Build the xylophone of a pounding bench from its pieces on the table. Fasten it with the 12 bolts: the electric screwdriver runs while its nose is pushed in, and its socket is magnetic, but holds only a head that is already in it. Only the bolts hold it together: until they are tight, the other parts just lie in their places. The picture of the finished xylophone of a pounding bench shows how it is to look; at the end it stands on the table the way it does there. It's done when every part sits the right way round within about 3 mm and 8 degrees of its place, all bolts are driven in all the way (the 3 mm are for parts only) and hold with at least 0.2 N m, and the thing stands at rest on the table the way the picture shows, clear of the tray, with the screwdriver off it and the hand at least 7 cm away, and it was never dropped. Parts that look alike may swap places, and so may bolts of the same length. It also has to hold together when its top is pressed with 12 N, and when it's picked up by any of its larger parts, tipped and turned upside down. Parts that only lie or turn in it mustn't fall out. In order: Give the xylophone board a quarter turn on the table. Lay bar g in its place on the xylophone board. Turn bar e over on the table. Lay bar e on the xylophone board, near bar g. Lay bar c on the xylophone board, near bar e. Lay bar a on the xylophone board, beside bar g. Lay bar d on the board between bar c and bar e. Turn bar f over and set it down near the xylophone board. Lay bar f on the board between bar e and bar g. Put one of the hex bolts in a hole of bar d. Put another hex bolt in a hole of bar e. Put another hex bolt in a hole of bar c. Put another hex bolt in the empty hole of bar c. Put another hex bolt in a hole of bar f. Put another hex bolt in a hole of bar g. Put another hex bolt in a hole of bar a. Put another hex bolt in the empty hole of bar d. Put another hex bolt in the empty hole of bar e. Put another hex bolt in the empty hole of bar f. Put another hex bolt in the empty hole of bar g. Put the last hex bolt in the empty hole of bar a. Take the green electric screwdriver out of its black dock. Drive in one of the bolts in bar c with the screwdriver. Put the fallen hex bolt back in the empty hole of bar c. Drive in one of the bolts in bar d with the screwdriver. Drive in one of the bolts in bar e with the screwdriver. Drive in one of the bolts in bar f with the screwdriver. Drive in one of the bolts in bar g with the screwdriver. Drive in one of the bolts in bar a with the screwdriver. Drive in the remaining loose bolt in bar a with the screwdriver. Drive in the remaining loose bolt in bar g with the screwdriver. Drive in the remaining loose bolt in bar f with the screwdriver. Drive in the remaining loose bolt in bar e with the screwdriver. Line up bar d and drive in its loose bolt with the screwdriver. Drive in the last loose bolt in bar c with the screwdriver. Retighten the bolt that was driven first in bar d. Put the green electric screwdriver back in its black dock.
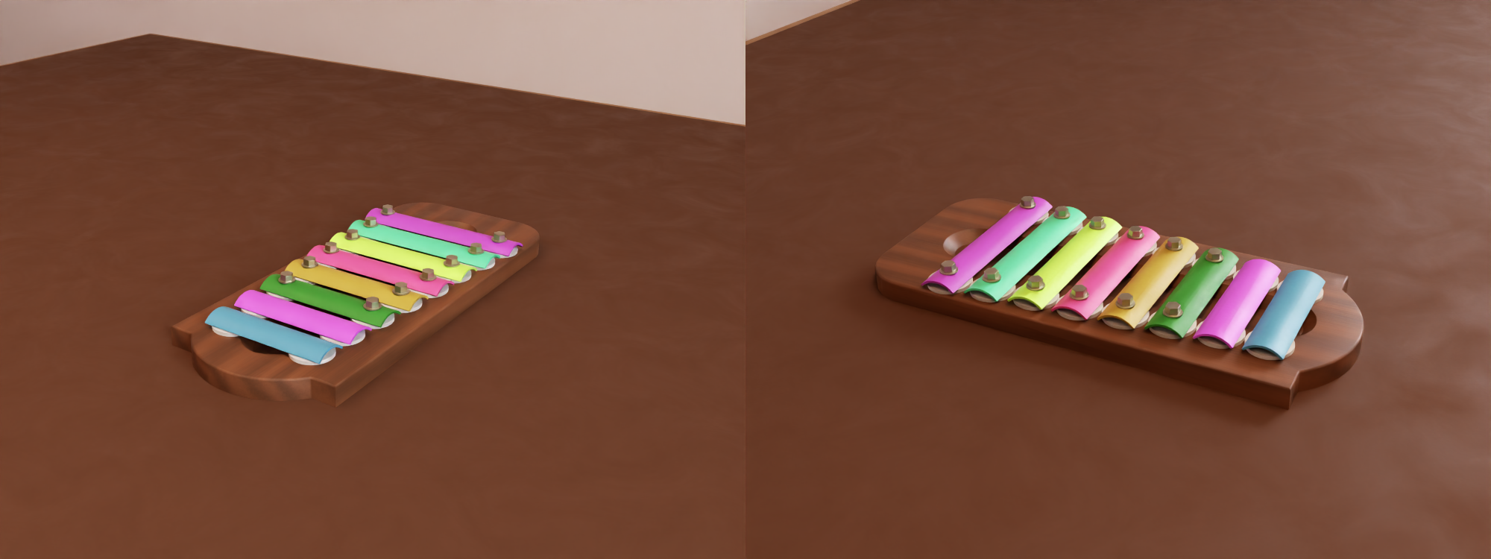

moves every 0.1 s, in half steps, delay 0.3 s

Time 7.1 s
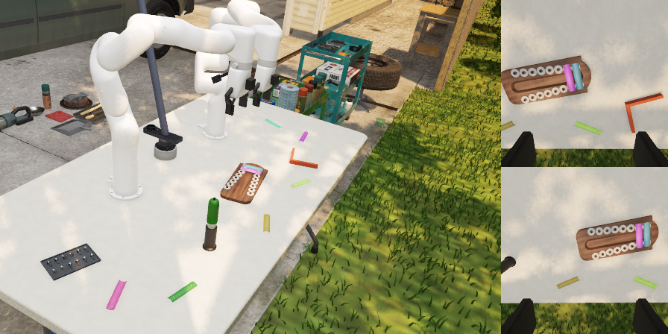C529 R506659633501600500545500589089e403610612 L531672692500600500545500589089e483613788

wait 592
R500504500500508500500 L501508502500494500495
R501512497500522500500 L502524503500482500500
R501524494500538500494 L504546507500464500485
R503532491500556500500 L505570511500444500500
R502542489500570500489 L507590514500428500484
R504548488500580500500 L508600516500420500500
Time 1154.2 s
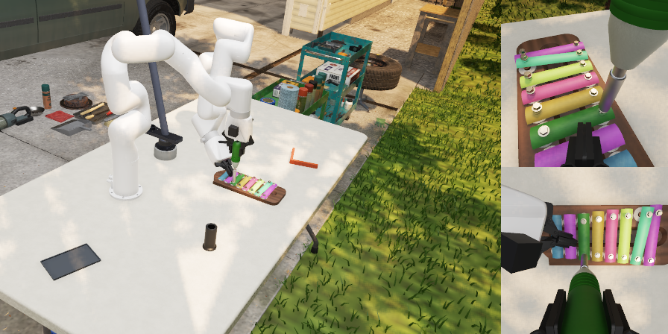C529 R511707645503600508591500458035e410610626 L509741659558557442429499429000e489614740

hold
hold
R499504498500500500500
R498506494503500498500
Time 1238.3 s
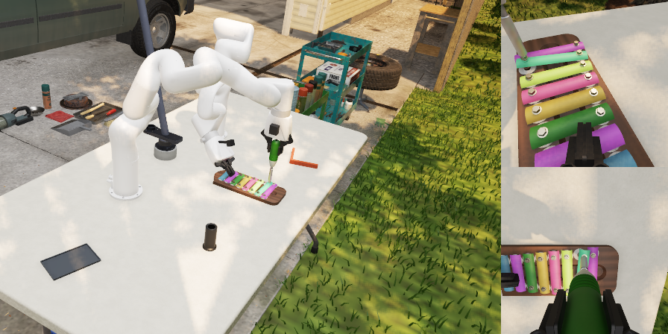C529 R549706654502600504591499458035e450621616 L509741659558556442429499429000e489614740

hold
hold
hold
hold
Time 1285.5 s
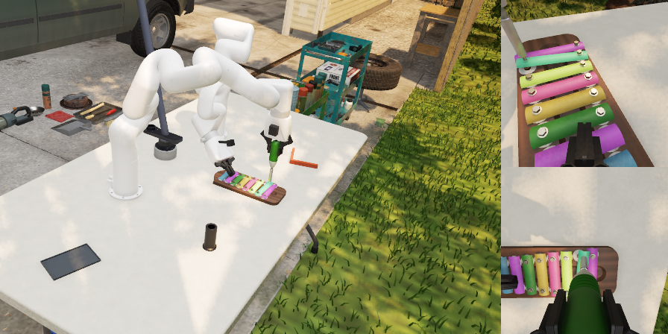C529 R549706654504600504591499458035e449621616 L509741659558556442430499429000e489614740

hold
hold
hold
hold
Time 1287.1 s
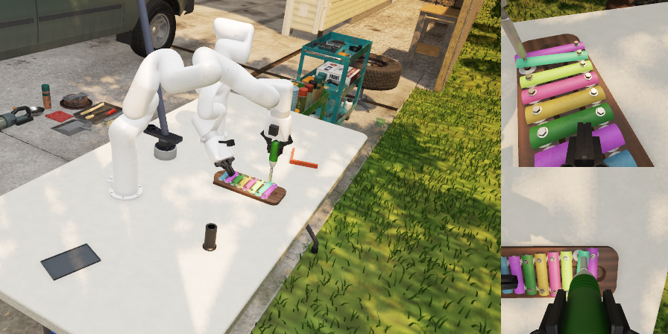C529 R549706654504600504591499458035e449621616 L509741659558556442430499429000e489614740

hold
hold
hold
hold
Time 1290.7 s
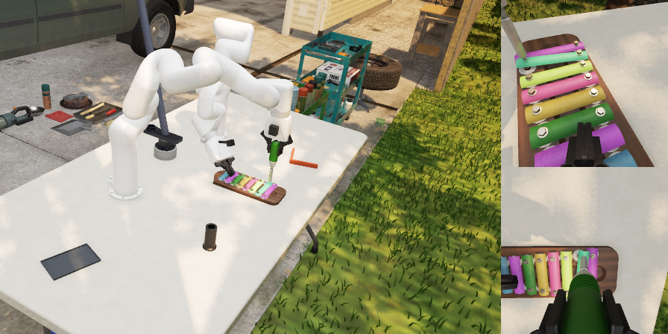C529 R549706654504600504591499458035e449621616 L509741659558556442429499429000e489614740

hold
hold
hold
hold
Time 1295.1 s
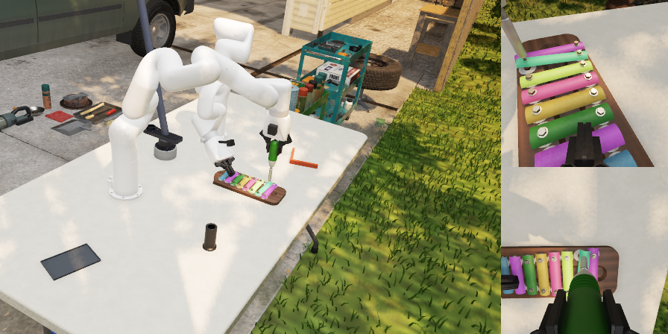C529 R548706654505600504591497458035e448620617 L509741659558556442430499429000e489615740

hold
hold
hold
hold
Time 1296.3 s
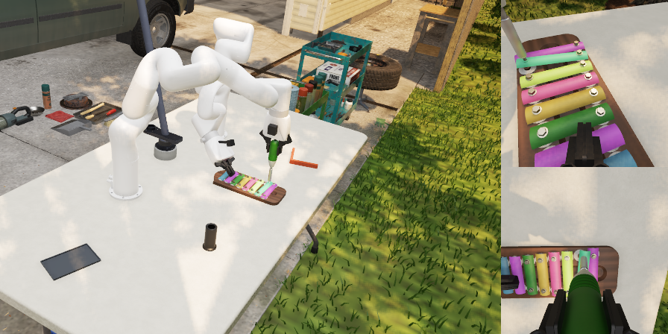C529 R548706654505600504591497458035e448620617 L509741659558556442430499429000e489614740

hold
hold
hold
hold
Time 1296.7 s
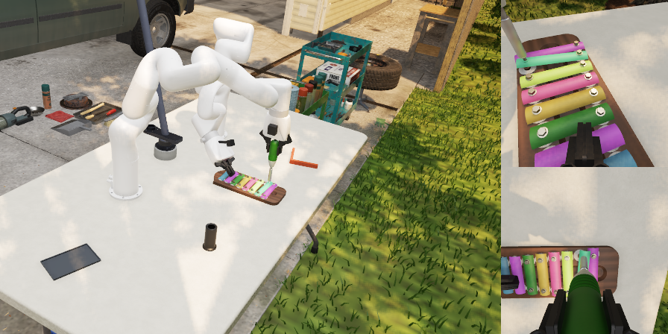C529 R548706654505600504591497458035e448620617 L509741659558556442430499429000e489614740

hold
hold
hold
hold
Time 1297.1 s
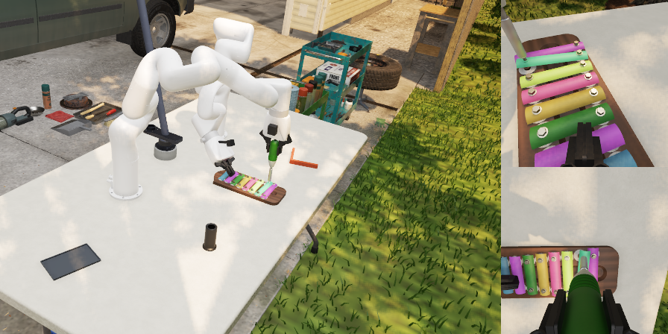C529 R548706654505600504591497458035e448620617 L509741659558556442430499429000e489614740

hold
hold
hold
hold
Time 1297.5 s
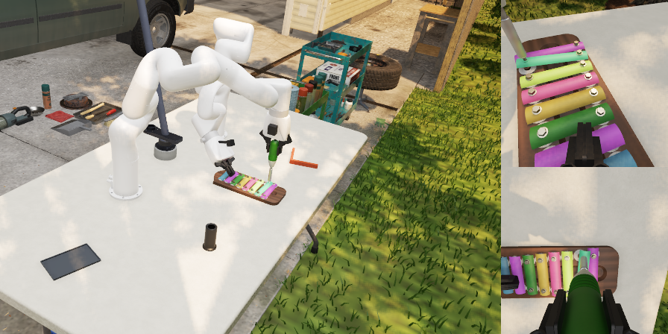C529 R548706654505600504591497458035e448620617 L509741659558556442430499429000e489614740

hold
hold
hold
hold
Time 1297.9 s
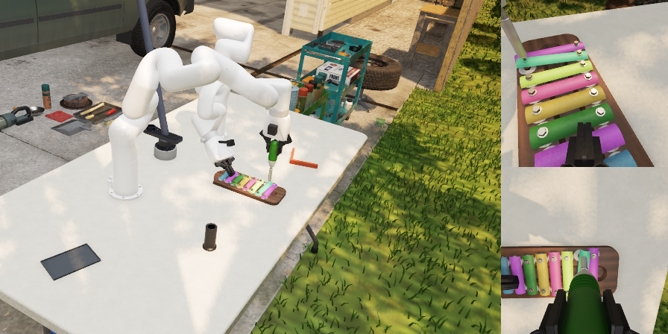C529 R548706654505600504591497458035e448620617 L509741659558556442430499429000e489614740

hold
hold
hold
hold
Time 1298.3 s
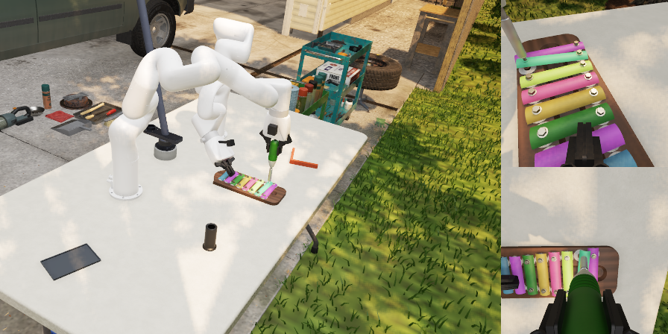C529 R548706654505600504591497458035e448620617 L509741659558556442430499429000e489614740

hold
hold
hold
hold
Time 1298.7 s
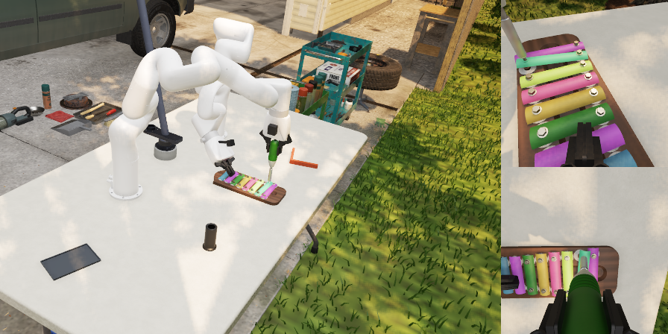C529 R548706654505600504591497458035e448620617 L509741659558556442430499429000e489614740

hold
hold
hold
hold
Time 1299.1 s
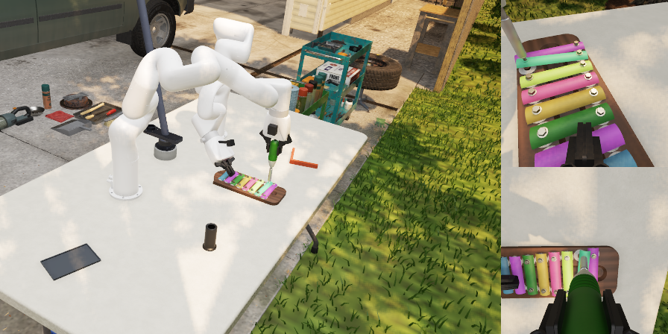C529 R548706654505600504591497458035e448620617 L509741659558556442430499429000e489614740

hold
hold
hold
hold
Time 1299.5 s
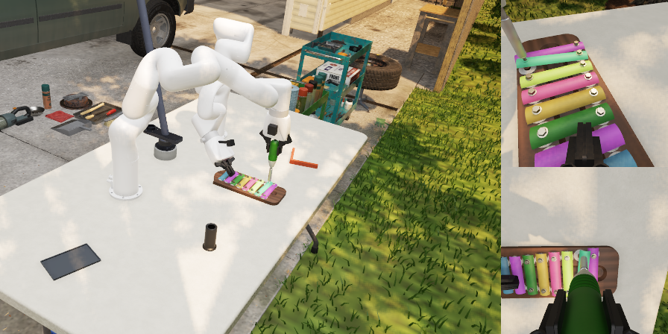C529 R548706654505600504591497458035e448620617 L509741659558556442430499429000e489614740

hold
hold
hold
hold
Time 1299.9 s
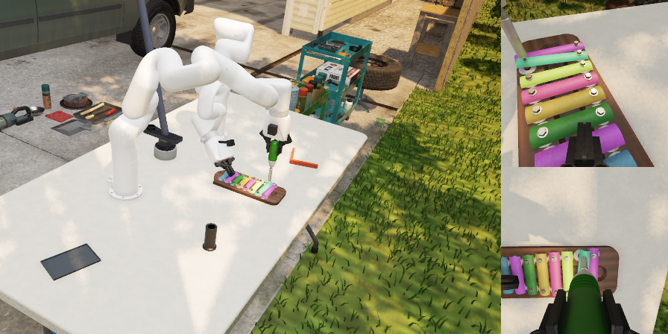C529 R548706654505600504591497458035e448620617 L509741659558556442430499429000e489614740

hold
R497500502
hold
hold
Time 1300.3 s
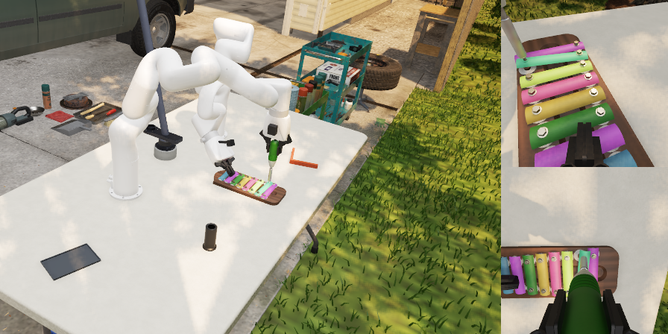C529 R548706654505600504591497458035e448620617 L509741659558556442430499429000e489614740

R497498502
hold
hold
R497500502
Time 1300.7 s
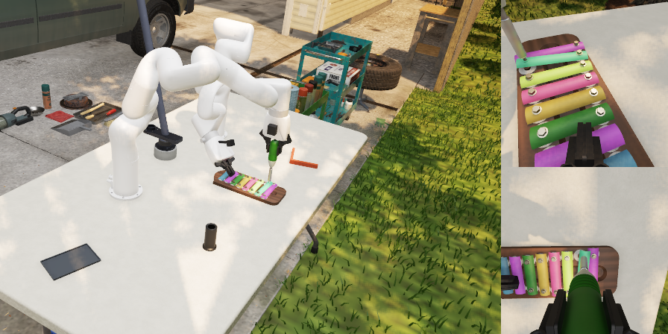C529 R548706654505600504591497458035e448620617 L509741659558556442430499429000e489614740

R495500503
hold
hold
hold
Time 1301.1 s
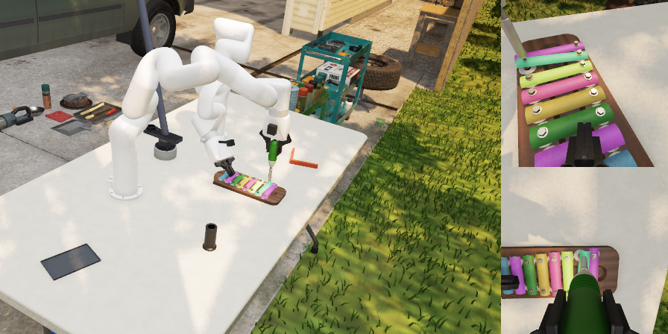C529 R548706654505600504591497458035e448620617 L509741659558556442430499429000e489614740

hold
hold
hold
hold
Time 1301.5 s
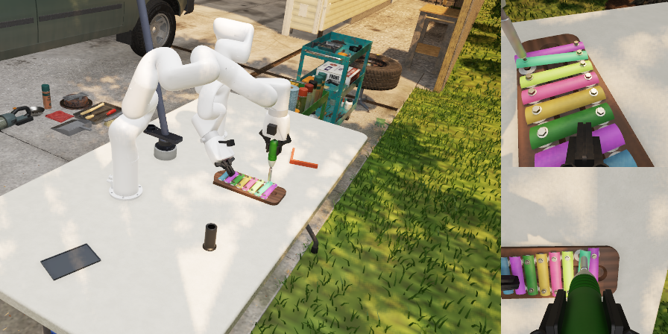C529 R548706654505600504591497458035e447620617 L509741659558556442430499429000e489614740

hold
hold
hold
hold
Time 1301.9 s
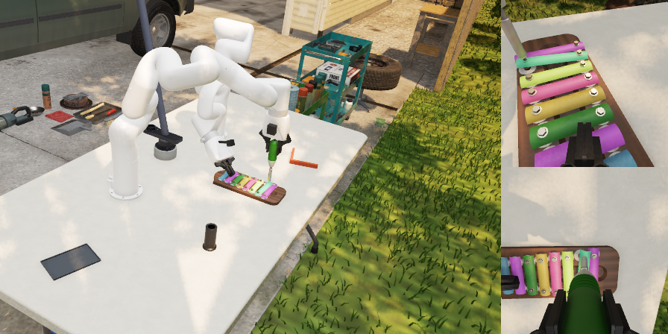C529 R548706654505600504591497458035e447620617 L509741659558556442430499429000e489614740

hold
hold
hold
hold
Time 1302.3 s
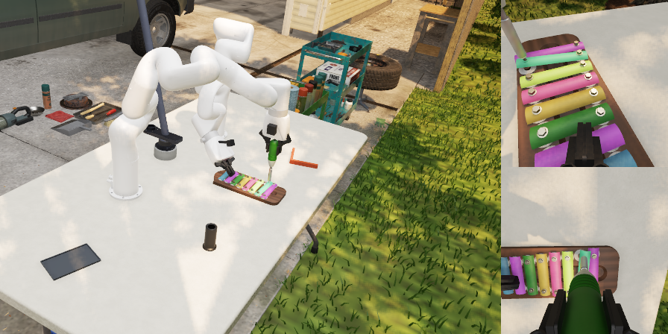C529 R548706654505600504591497458035e447620617 L509741659558556442430499429000e489614740

hold
hold
hold
hold
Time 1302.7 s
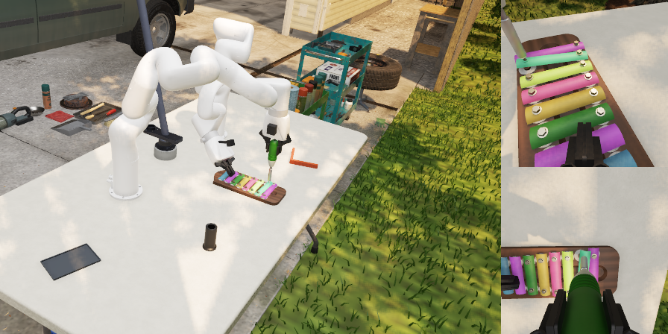C529 R548706654505600504591497458035e447620617 L509741659558556442430499429000e489614740

hold
hold
hold
hold
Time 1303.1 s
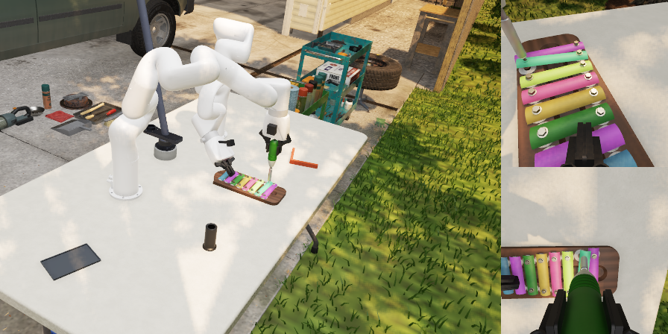C529 R548706654505600504591497458035e447620617 L509741659558556442430499429000e489614740

hold
hold
hold
hold
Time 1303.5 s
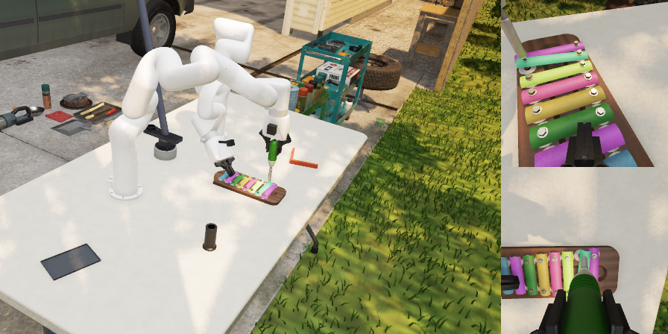C529 R548706654505600504591497458035e447620617 L509741659558556442430499429000e489614740

hold
hold
hold
hold
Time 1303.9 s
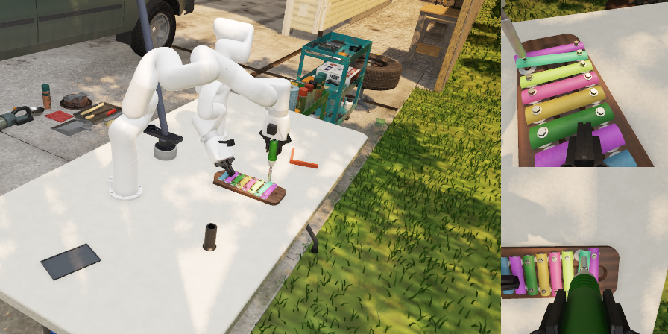C529 R548706654505600504591497458035e447620617 L509741659558556442430499429000e489614740

hold
hold
hold
hold
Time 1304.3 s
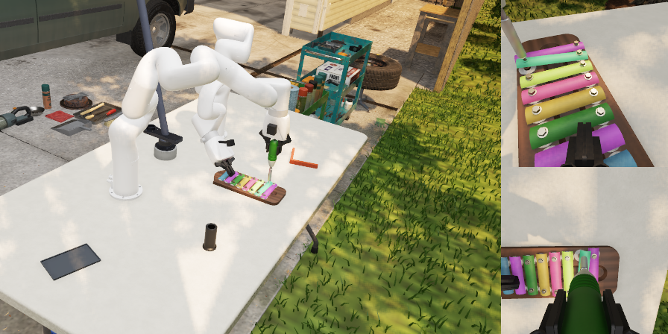C529 R548706654505600504591497458035e447620617 L509741659558556442430499429000e489614740

hold
hold
hold
hold
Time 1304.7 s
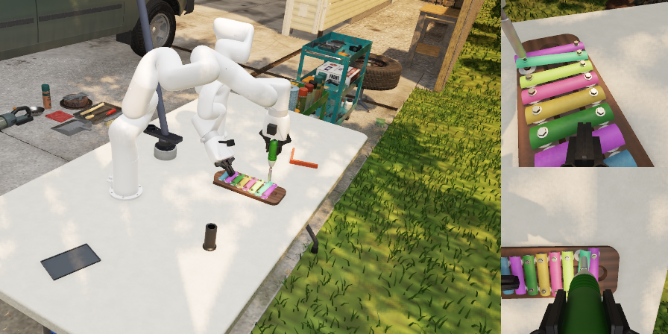C529 R548706654505600504591497458035e447620617 L509741659558556442430499429000e489614740

hold
hold
hold
hold
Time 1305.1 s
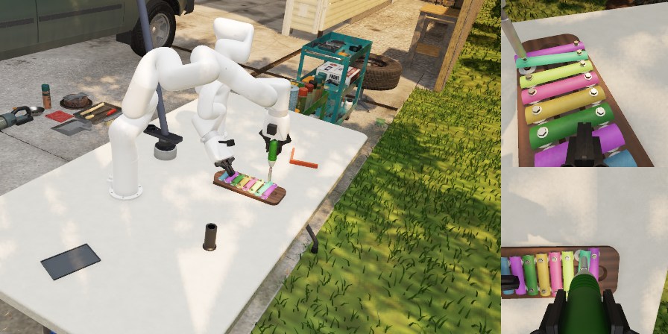C529 R548706654505600504591497458035e447620617 L509741659558556442430499429000e489614740

hold
hold
hold
hold
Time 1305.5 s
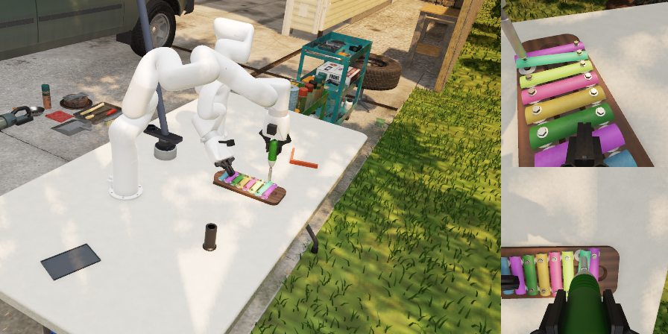C529 R548706654505600504591497458035e447620617 L509741659558556442430499429000e489614740

hold
hold
hold
hold
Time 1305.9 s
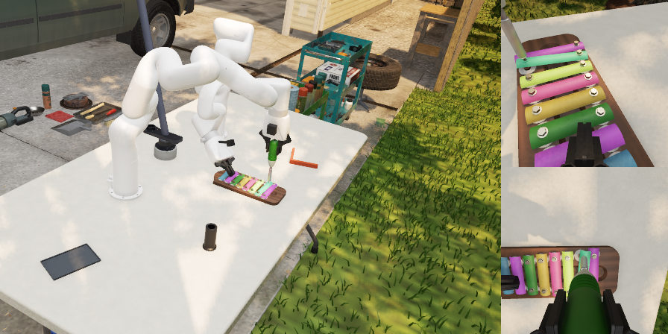C529 R548706654505600504591497458035e447620617 L509741659558556442430499429000e489614740

hold
hold
hold
hold
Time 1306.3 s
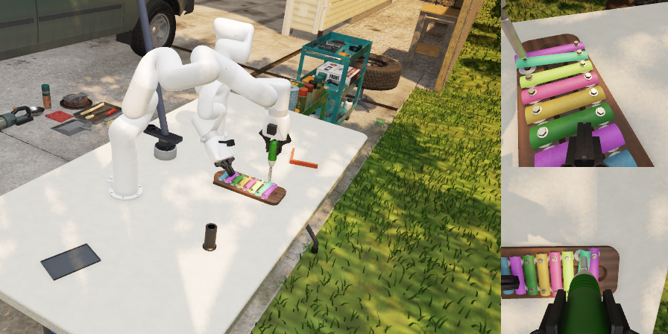C529 R548706654505600504591497458035e447620617 L509741659558556442430499429000e489614740

hold
hold
hold
hold
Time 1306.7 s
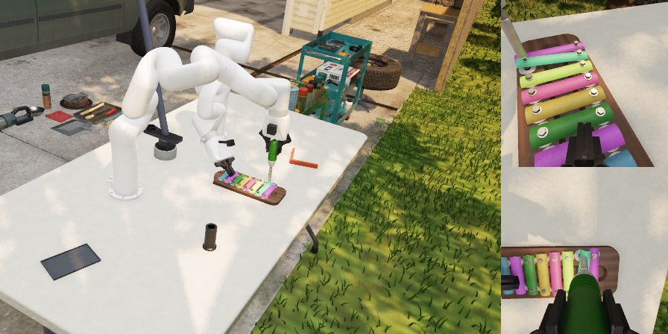C529 R548706654505600504591497458035e447620617 L509741659558556442430499429000e489614740

hold
hold
hold
hold
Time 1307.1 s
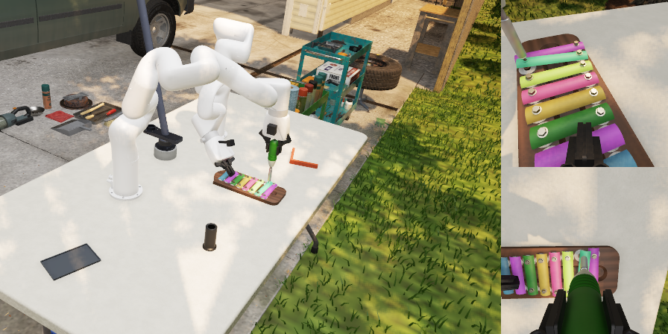C529 R548706654505600504591497458035e447620617 L509741659558556442430499429000e489614740

hold
hold
hold
hold
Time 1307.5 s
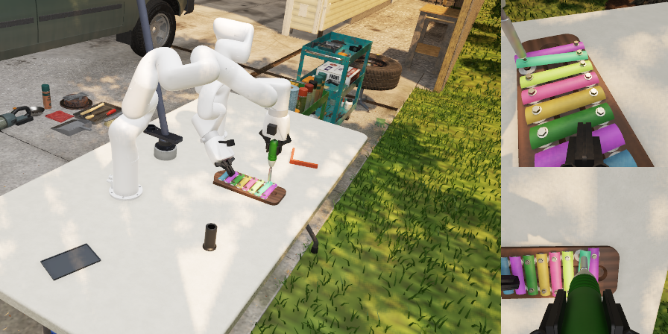C529 R548706654505600504591497458035e447620617 L509741659558556442430499429000e489614740

hold
hold
hold
hold
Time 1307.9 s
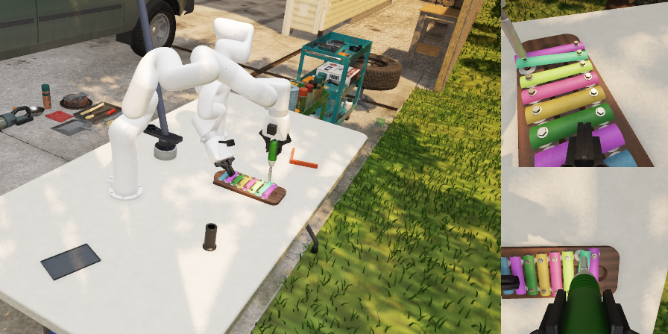C529 R548706654505600504591497458035e447620617 L509741659558556442430499429000e489614740

hold
hold
hold
hold
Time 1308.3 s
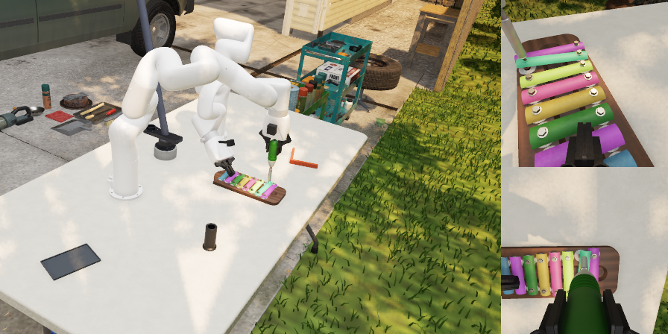C529 R548706654505600504591497458035e447620617 L509741659558556442430499429000e489614740

hold
hold
hold
R495500503
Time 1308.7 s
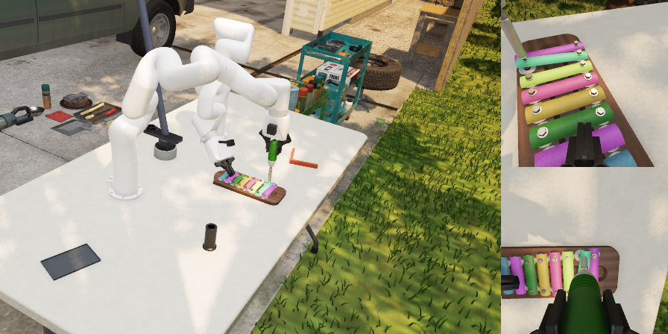C529 R548706654505600504591497458035e447620617 L509741659558556442430499429000e489614740

hold
hold
R495500503
hold
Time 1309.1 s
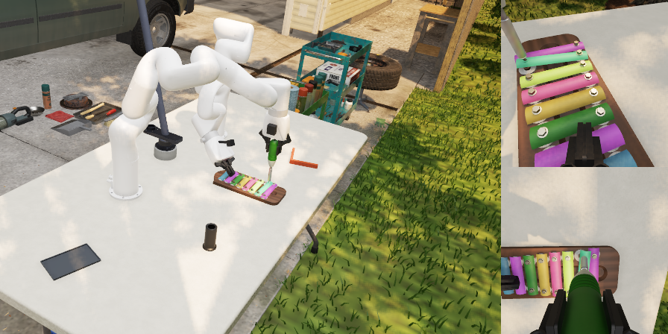C529 R548706655505600504591497458035e447620617 L509741659558556442430499429000e489614740

R493500504
hold
hold
hold
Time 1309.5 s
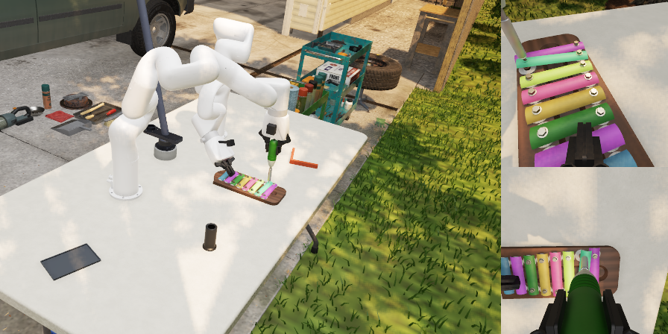C529 R548706655505600504591497458035e447620617 L509741659558556442430499429000e489614740

R494502502
hold
hold
hold
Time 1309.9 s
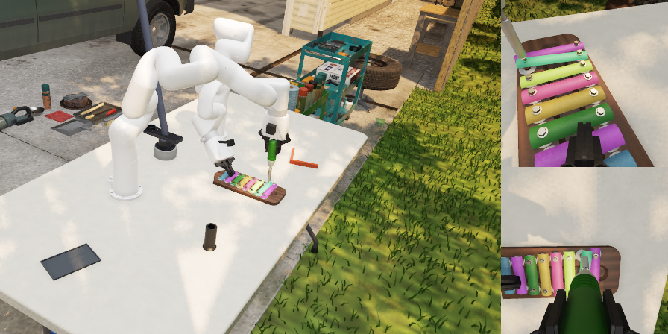C529 R547706655505600504591497458035e447620617 L509741659558556442430499429000e489614740

hold
hold
hold
hold
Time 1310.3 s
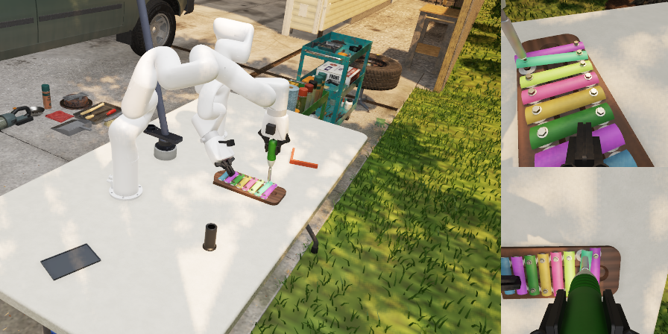C529 R547706655506600504591496458035e446619617 L509741659558556442430499429000e489614740

hold
hold
hold
hold
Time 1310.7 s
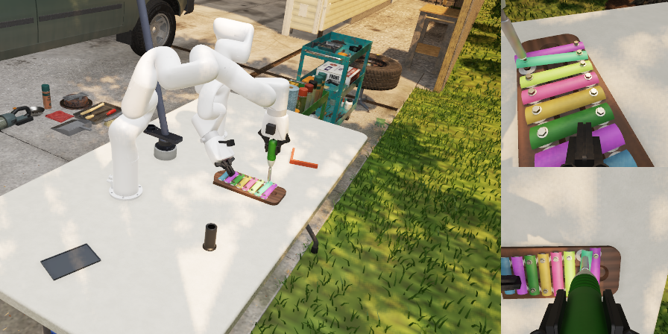C529 R547706655506600504591496458035e446619617 L509741659558556442430499429000e489614740

hold
hold
hold
hold
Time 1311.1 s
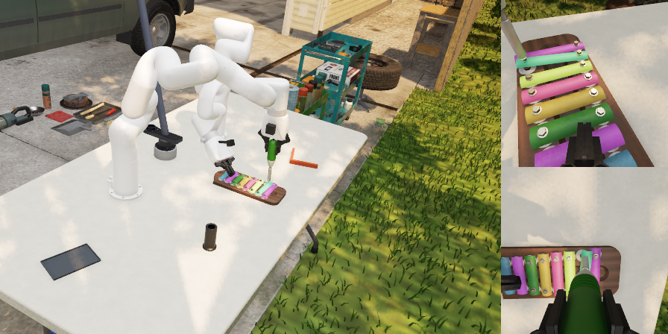C529 R547706655506600504591497458035e446619617 L509741659558556442430499429000e489614740

hold
hold
hold
hold
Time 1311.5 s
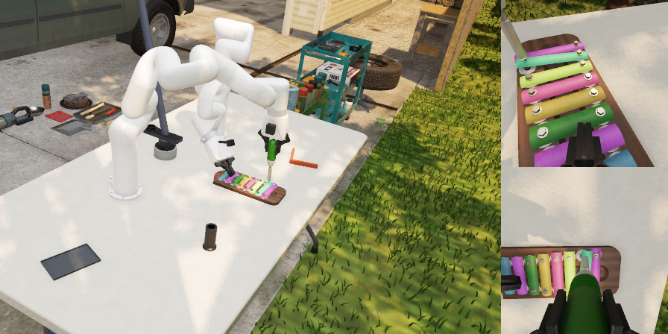C529 R547706655506600504591497458035e446619617 L509741659558556442430499429000e489614740

hold
hold
hold
hold
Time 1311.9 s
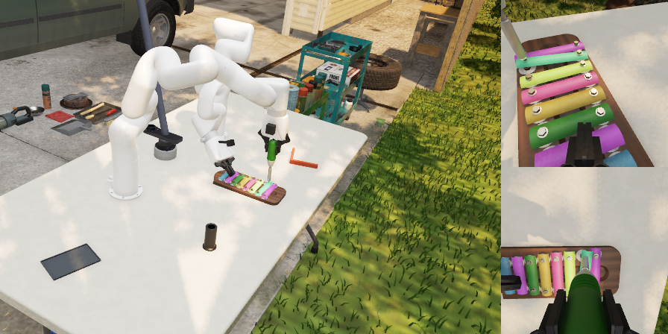C529 R547706655506600504591497458035e446619617 L509741659558556442430499429000e489614740

hold
hold
hold
R497502502
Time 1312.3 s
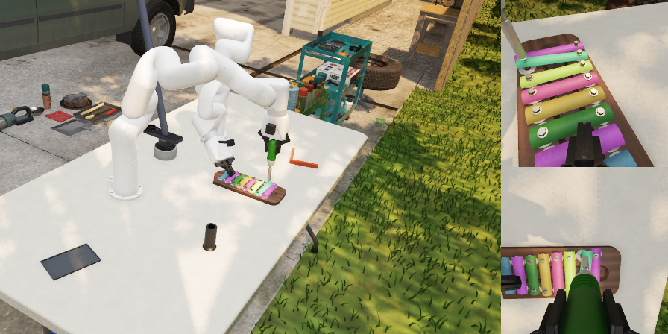C529 R547706655505600504591497458035e446619617 L509741659558556442430499429000e489614740

hold
hold
hold
hold
